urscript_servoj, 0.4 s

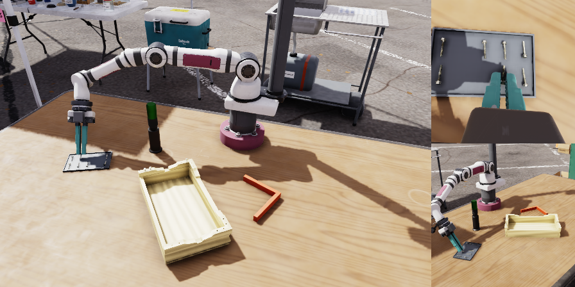R joints 72 78 38 13 81 -133, 302 -499 28, 53 16 -84, 37 -93 6, 6. Camera 1044 201 688, -79 -23 -56, -29 96 2
servoj([1.2580, 1.3596, 0.6579, 0.2287, 1.4191, -2.3166])
rq_move(236)

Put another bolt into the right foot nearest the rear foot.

servoj([1.1683, 1.1472, 0.8359, -0.0080, 1.5577, -1.9521])
rq_move(243)
